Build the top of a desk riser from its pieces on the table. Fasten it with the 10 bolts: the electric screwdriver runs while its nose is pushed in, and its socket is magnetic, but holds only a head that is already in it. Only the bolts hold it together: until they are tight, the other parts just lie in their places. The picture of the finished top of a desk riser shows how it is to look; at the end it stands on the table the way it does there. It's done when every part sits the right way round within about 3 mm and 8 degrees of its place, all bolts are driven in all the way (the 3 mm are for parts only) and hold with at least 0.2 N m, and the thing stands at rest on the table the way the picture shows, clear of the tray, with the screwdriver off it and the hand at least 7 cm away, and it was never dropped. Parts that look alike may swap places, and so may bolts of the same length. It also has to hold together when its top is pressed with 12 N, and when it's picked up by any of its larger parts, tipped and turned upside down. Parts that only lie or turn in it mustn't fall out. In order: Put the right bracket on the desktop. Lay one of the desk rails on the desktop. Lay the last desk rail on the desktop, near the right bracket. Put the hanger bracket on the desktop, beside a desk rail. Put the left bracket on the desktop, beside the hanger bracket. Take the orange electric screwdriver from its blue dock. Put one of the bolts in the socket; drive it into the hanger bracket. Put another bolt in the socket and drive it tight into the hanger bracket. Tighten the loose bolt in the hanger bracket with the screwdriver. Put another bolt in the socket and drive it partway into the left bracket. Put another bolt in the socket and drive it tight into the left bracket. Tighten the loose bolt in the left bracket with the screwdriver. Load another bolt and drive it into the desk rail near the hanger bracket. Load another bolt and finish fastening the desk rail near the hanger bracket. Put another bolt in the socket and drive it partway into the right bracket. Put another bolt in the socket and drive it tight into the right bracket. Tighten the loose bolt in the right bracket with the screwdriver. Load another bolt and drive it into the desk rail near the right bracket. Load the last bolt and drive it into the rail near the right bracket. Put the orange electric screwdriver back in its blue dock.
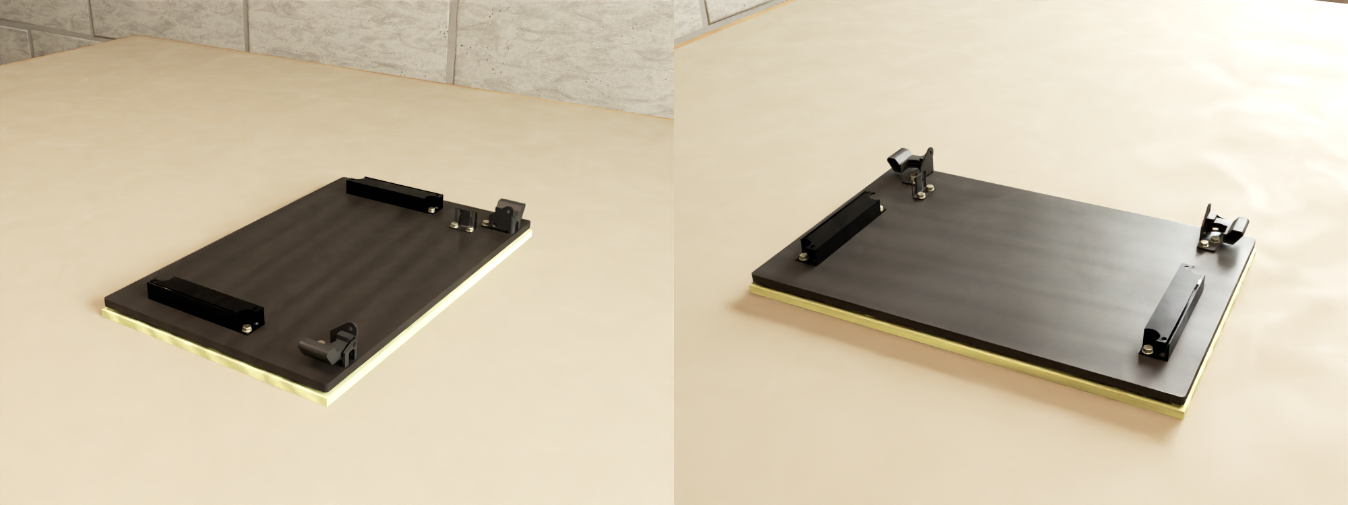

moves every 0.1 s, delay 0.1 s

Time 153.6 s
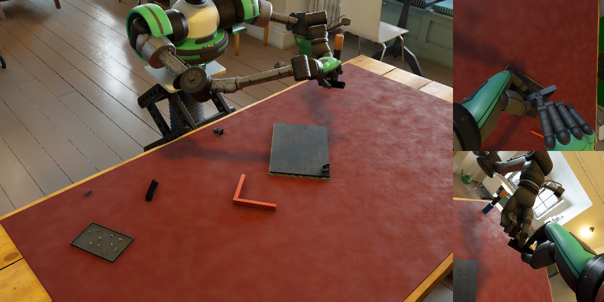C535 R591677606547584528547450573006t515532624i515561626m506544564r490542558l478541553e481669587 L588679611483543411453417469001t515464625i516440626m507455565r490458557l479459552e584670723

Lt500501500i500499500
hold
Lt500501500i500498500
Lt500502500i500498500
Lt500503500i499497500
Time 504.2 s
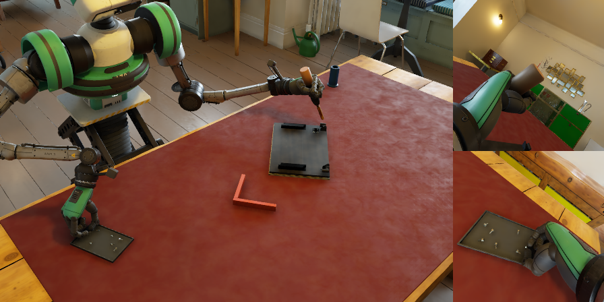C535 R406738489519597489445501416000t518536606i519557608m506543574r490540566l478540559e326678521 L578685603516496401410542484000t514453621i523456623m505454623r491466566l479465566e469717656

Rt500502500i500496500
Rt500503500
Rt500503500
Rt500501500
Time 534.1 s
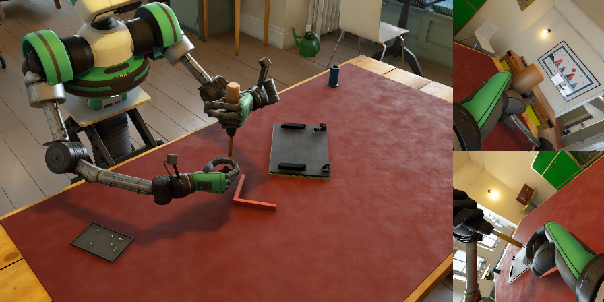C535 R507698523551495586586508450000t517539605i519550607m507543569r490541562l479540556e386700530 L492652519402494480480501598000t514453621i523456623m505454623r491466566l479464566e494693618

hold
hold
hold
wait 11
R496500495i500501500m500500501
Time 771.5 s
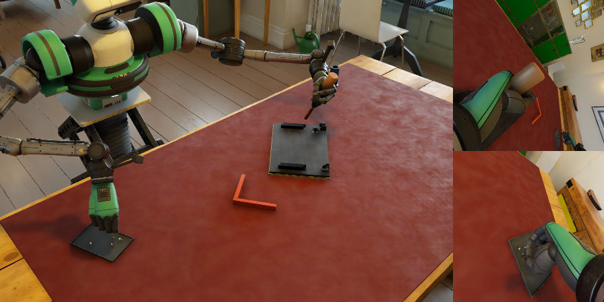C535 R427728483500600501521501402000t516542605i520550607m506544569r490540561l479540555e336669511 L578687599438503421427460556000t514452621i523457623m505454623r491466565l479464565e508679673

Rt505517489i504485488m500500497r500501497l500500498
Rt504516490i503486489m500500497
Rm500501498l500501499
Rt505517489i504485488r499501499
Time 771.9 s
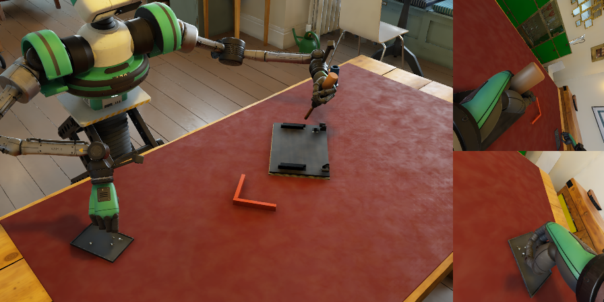C535 R427728483500600501521501402000t516542606i519550607m506544565r491541558l479540552e336669511 L578687599438503421427460556000t514452621i523457623m505454623r491466565l479464565e508679673

Rt504516490i503486489
Rr499501499l500501500
hold
hold
Rr500501500
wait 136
L499497499
L500490495
L501482490
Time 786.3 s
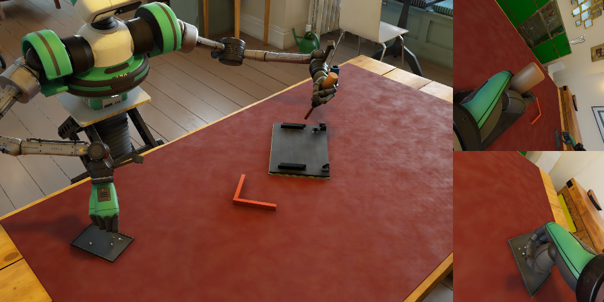C535 R427728483500600501521501402000t516542606i520550608m506545564r490543557l478541552e336669511 L578686598438503421427460556000t514452621i523457623m505454623r491466565l479464565e508679673

L502472484
L502468480
L501472483
R500498501 L499481488500500499500
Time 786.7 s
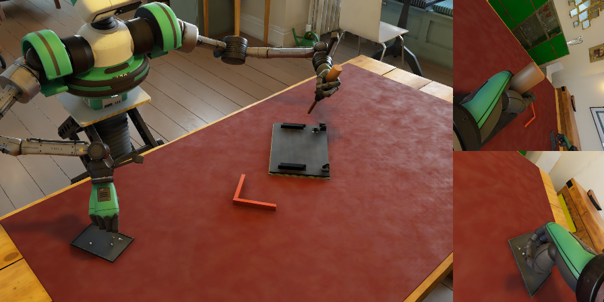C535 R427728483500600501521501402000t516542606i520550608m506545564r490543557l478541552e336669511 L579674591438503422427460556000t514452621i523457623m505454623r491466565l479464565e511675670

R504493502500497500500 L491491491499500498500
R510486504500493500500 L481498491497500496500e491507516
R516478506500489500500 L469504488495500494500
R521471508499486500500 L460505484494500492500
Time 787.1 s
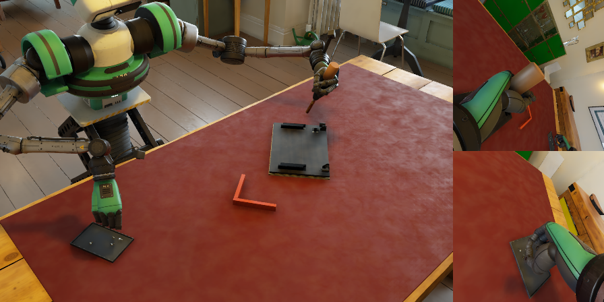C535 R430724484500600501527501404000t516542606i520550608m506545564r490543557l478541552e337668511 L574672587438503421426465557000t514452621i523457623m505454623r491466565l479464565e510677672

R523468509499484500500 L453506482493500491500
R524465509500483500500 L452505482491501491500
R525465509501482500500 L451506482491501491500e475526513
R525466509500482499500e514491493 L452506482492501491500
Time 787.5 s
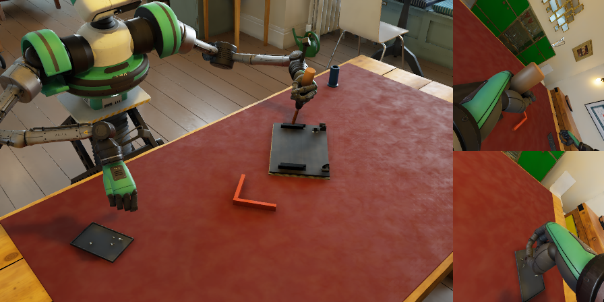C535 R440710488499600500549500413000t516542606i520550608m506545564r490543557l478541552e341666509 L555675579438501421423481561000t514452621i523457623m505454623r491466565l479464565e500686681

R525467509500482499500 L453505483492500491500
R524466508500483499500 L458503484493500492500
R523468508500484500500 L469504488495501494500
R521471507500486500500 L480502492497501496500
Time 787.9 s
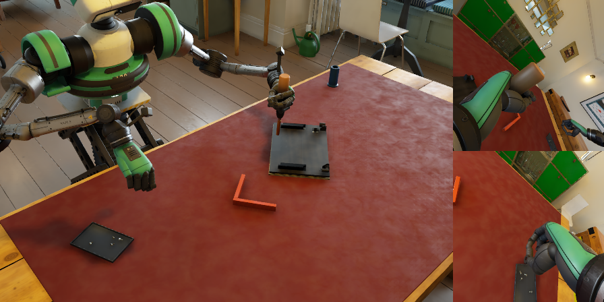C535 R451695492500600500571500430000t516542606i520550608m506545564r490543557l478541552e349662506 L535678572438500421421498562000t514452621i523457623m505454623r491466565l479464565e488697683

R516478506500489500500 L491501496
R510485504500492500500 L497500499
R504493502 L499499501500501499500
hold
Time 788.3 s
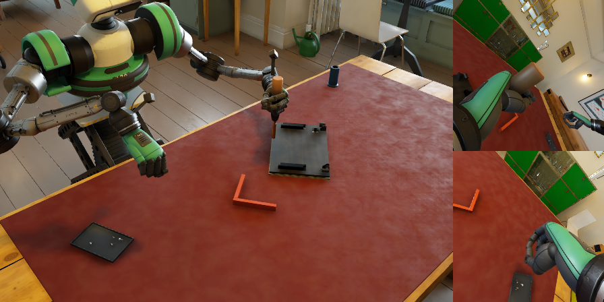C535 R456689494499600499579500439000t516542606i520550608m506545564r490543557l478541552e354661505 L533678571438500422422500562000t514452621i523457623m505454623r491466565l479464565e487699683

hold
L500499500
R500499500
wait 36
R497502500500499500500
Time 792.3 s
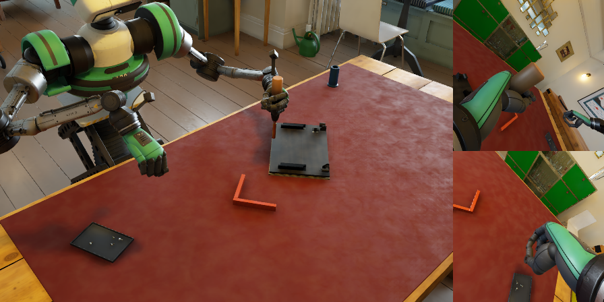C535 R456688494500600500579500439000t516542606i520550608m506545564r490543557l478541552e354661505 L533678571437500422422501563000t514452621i523457623m505454623r491466565l479464565e487699683

R492508498500496500500
R485516495500492500500
R477525492500488499500
R472533490500485499500
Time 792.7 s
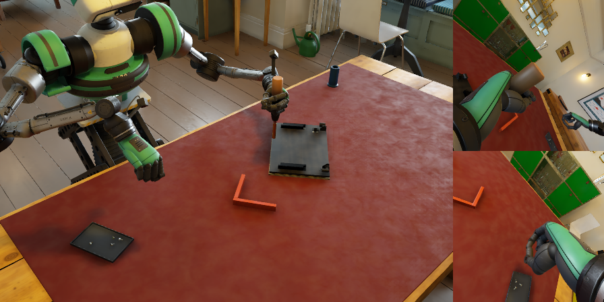C535 R452693492500600499584500445000t516542606i520550608m506545564r490543557l478541552e350662505 L533678571437500422422501563000t514452621i523457623m505454623r491466565l479464565e487699683

R470538489500483500500
R471540489501483500500
R473541491501485500500
R474541492500486500500 L500499500
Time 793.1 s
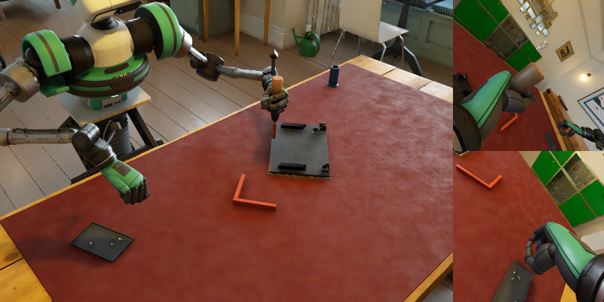C535 R440709488500600500594500466000t516542606i520550608m506545564r490543557l478541552e335663510 L533678571437500422422501563000t514452621i523457623m505454623r491466565l479464565e487699683

R476540493500487500500
R480534493500489500500e490499505
R486524495500492500500
R492513497500495500500
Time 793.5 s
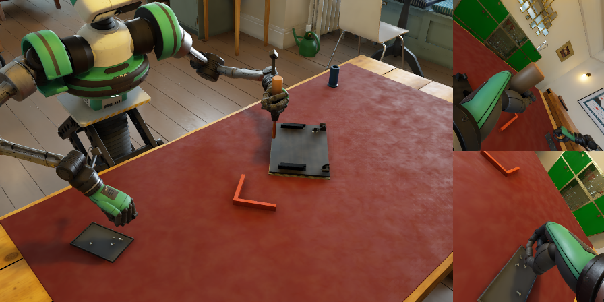C535 R431725484500600500599500484000t516542606i520550608m506545564r490543557l478541552e329663513 L533678571437500422422501563000t514452621i523457623m505454623r491466565l479464565e487699683

R496506499
hold
hold
hold
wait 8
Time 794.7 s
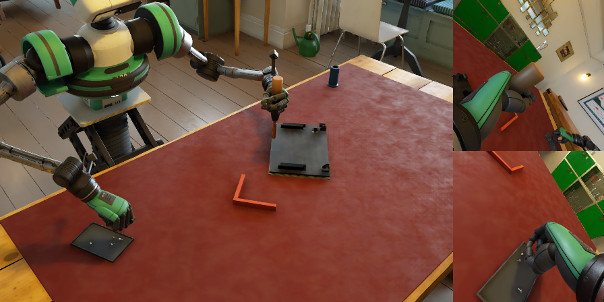C535 R430727484500600500599500486000t516542606i520550608m506545564r490543557l478541552e328663513 L533678571437500422422501563000t514452621i523457623m505454623r491466565l479464565e487699683

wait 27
R499499500500503500500
R498498500500508500500
R498497500500513500500
R497495500500517500500
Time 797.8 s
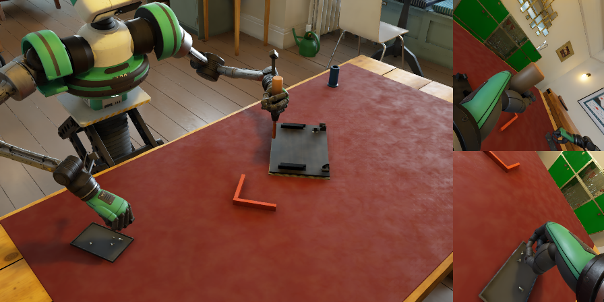C535 R430727484500600500598500479000t516542606i520550608m506545564r490543557l478541552e328663514 L533678571437500422422501563000t514452621i523457623m505454623r491466565l479464565e487699683

R497495501499519500500
R497495500499520500500
R498496500500520500500
R497497500500520500500
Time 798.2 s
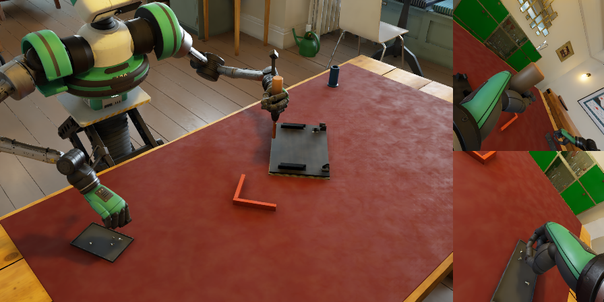C535 R428725484500600500586500450000t516542606i520550608m506545564r490543557l478541552e326662515 L533678571437500422422501563000t514452621i523457623m505454623r491466565l479464565e487699683

R497499500500519500500
R497501500500519500500
R498502500500520500500
R498503500500520500500
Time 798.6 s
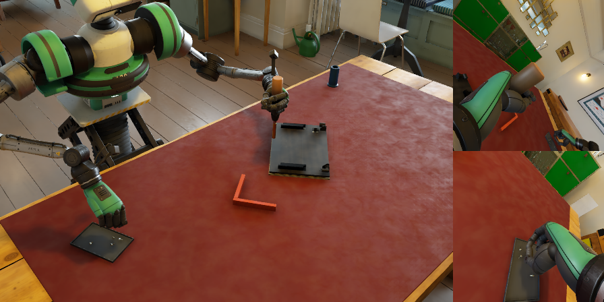C535 R427725484500600500572500430000t516542606i520550608m506545564r490543557l478541552e326663515 L533678571437500422422501563000t514452621i523457623m505454623r491466565l479464565e487699683

R498504499500520500500
R497505500500519500500
R497505500500518500500
R497504500499515501500
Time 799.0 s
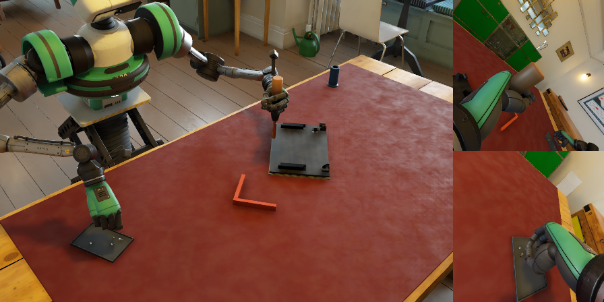C535 R427727484500600501549500413000t516542606i520550608m506545564r490543557l478541552e329666514 L533678571437500422422501563000t514452621i523457623m505454623r491466565l479464565e487699683

R498502499499511501500
R499501500
hold
R500500501500500500500
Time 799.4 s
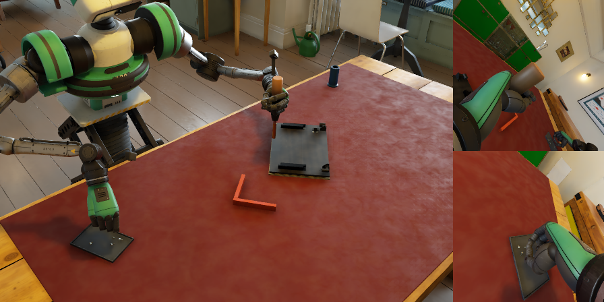C535 R426728483499600500537500407000t516542606i520550608m506545564r490543557l478541552e331669513 L533678571437500422422501563000t514452621i523457623m505454623r491466565l479464565e487699683

hold
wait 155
Re500496499
Re501491497
Re502486495
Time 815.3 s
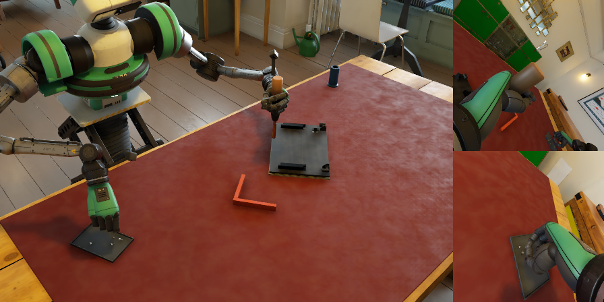C535 R426728484499600500537500407000t516542606i520550608m506545564r490543557l478541552e332668513 L533678571437500422422501563000t514452621i523457623m505454623r491466565l479464565e487699683

Re502484494
Re503483495 Le501498502
Re503484495
Re504483496
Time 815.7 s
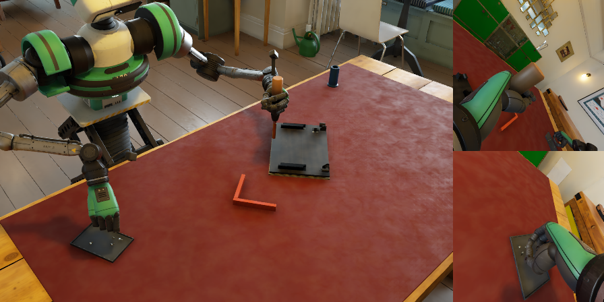C535 R426728484499600500538500407000t516542606i520550608m506545564r490543557l478541552e333662511 L533678571437500422422501563000t514452621i523457623m505454623r491466565l479464565e487699683

Re504484496
Re505483496
Re505484496
Re505483496
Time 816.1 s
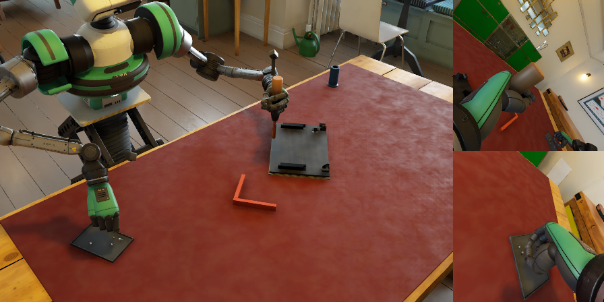C535 R426728484500600500537500407000t516542606i520550608m506545564r490543557l478541552e334655509 L533678571437500422422501563000t514452621i523457623m505454623r491466565l479464565e487699683

Re506483496
Re507482497
R500499500e508480497
Re510478497
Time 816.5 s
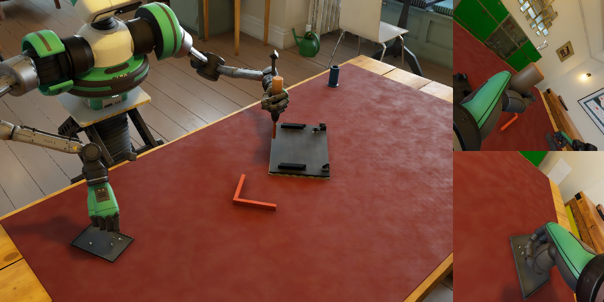C535 R426728484500600500537500407000t516542606i520550608m506545564r490543557l478541552e337648508 L533678571437500422422501563000t514452621i523457623m505454623r491466565l479464565e487699683

Re511479497
Re512476499 Le500497502
Re513478499
hold
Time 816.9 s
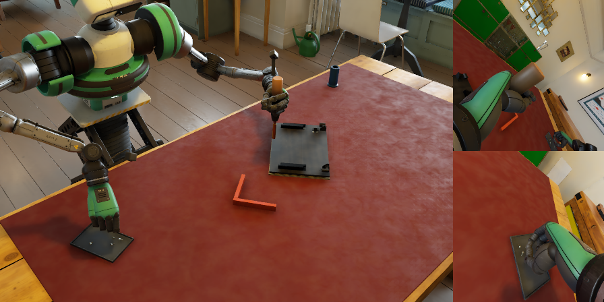C535 R426728484500600500537500407000t516542606i520550608m506545564r490543557l478541552e341639507 L533678571437500422422501563000t514452621i523457623m505454623r491466565l479464565e487699683

hold
hold
hold
hold
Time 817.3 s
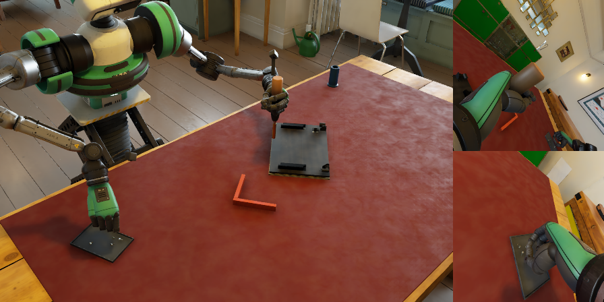C535 R426728484499600500537500407000t516542606i520550608m506545564r490543557l478541552e343636507 L533678571437500422422501563000t514452621i523457623m505454623r491466565l479464565e487698683

hold
R499499500
hold
R498497500500497500500t504513492i503488491m500500501r500500501
R496493499500491500500t503503497i501498496m500500502r500500503l500500501e483506505
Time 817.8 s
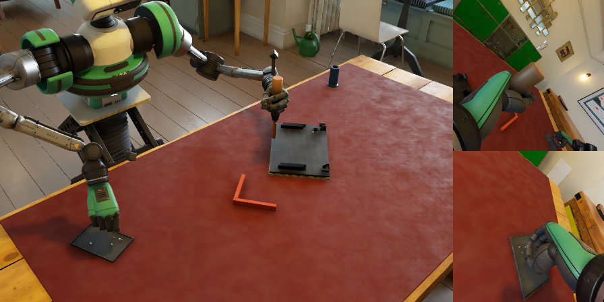C535 R426728484499600500537500407000t516542606i520550608m506545564r490543557l478541552e343636507 L533678571437500422422501563000t514452621i523457623m505454623r491466565l479464565e487698683

R494490499500485500500t502493500i499509499m500499507r500499505l501498505e472512508
R492488499500482500500t502490502i498512500m500499505r500498507l500499504e467516511
R492487498500481499500m500500506e467518513
R492486497500480499500t500495501i499505501m500500505r500498504l500500502 Le500498501
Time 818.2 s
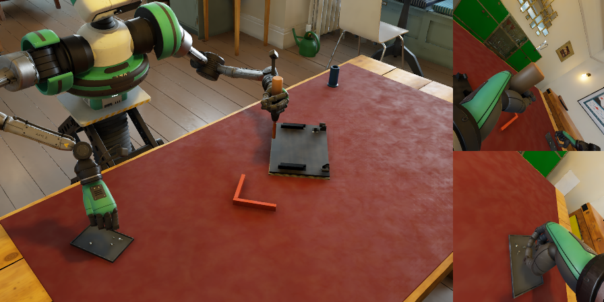C535 R424725483499600500554500416000t517537605i519557606m507544569r490541562l479540556e333640510 L533678571437500422422501563000t514452621i523457623m505454623r491466565l479464565e487699683

R492488498501480500500m500499503r500500502e476514513
R493490498501480500500m500500502r500500501l500500502 Le499497500
R493497499501481501500e486515508
R497492497500480500500l500500501 Le499495501
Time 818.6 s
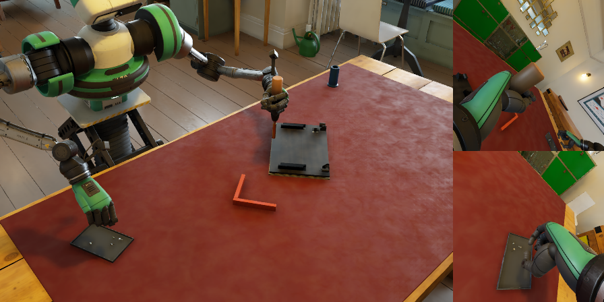C535 R421720483499600501575501434006t517532606i518562607m507543573r490540566l478540558e323645515 L533679571437500422422500563000t514452621i523457623m505454623r491466565l479464565e487700683

R495501499502480502500e495508503
R497495498501480501500 Le498495500
R494503501502480502500e500506500
R497496499501480500500l501499501 Le499495501
